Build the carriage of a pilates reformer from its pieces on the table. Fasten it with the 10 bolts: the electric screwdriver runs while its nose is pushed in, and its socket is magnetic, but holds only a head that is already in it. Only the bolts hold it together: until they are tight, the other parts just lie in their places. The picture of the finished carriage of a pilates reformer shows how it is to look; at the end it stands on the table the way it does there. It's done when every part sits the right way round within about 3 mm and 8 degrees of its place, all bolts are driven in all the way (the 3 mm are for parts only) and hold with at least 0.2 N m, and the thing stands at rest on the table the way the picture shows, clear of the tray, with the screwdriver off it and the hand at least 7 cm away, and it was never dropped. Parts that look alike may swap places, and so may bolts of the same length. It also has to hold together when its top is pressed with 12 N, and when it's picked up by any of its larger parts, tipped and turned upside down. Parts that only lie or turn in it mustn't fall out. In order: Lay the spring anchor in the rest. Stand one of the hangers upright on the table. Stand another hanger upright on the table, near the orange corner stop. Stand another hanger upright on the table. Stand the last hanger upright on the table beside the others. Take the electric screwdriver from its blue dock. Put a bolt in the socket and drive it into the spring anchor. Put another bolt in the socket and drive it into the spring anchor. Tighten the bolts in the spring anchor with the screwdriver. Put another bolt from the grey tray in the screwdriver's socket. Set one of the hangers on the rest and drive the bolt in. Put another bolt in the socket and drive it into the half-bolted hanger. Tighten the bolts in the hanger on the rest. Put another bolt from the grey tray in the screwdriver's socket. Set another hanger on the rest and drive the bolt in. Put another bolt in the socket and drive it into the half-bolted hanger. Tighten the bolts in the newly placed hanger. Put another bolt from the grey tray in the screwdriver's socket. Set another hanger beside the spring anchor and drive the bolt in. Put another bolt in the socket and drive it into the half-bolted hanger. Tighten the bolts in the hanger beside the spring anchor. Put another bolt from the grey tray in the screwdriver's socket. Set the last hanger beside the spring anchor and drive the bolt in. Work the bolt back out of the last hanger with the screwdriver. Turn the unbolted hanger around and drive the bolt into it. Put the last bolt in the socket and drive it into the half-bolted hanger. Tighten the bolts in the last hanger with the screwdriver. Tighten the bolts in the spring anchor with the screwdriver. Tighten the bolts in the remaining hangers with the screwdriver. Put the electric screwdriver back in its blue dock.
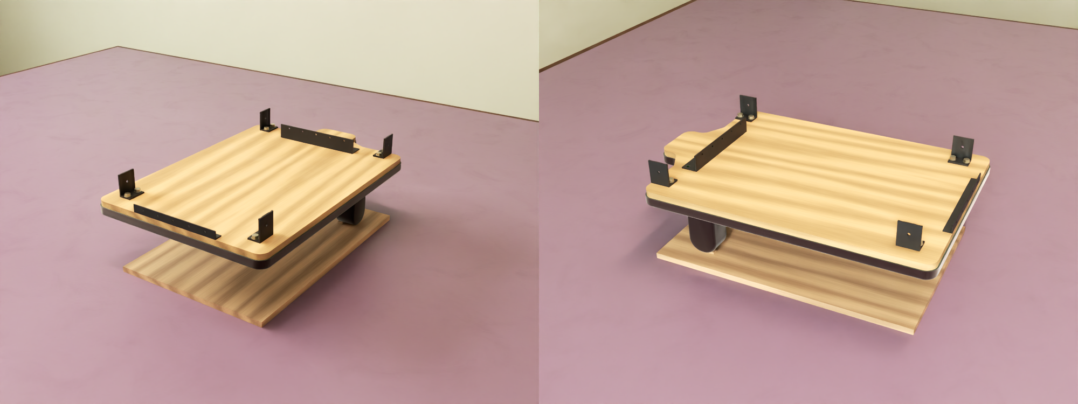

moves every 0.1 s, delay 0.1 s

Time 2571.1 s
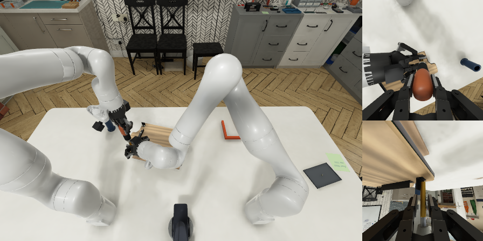C550 R441672353438558552436501423022e529563342 L442641353499600501418499557034e417528285

L500495500
L500495500
L500495500
L500494500
L500492499
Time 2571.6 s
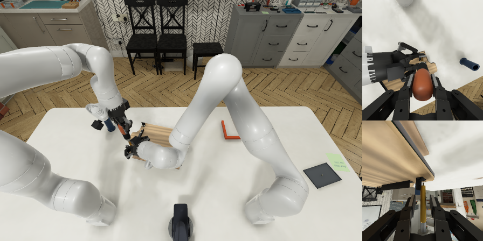C550 R441672353438558552436501423030e529563342 L442639353499600501418499557034e417528284

L500489499
L500488500
L500489500
L500493500
hold
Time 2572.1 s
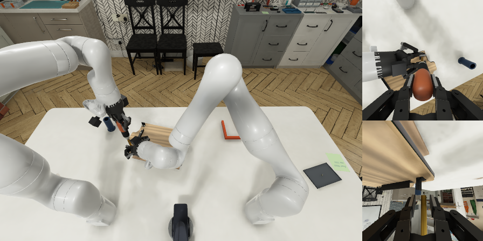C550 R441672353438558552436501423030e529563342 L442634353499600501418499557034e417528282

hold
hold
hold
hold
hold
